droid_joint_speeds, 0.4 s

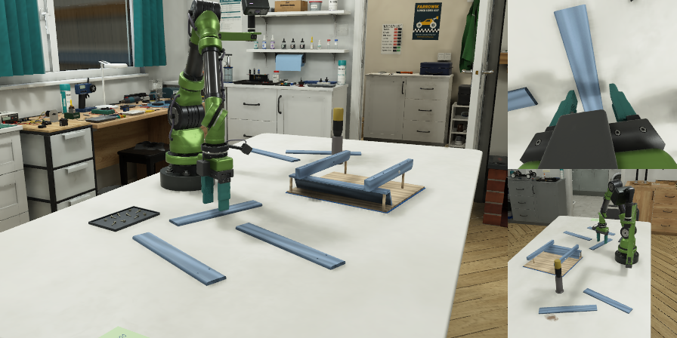R joints 25 19 -21 131 4 36 52, 217 -208 30, -1 1 -100, -89 46 1, 62. Camera 847 -1303 430, -42 88 -24, 90 43 0

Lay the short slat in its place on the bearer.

[0.01, 0.02, 0.01, 0.00, 0.02, -0.02, -0.01, 0.34]
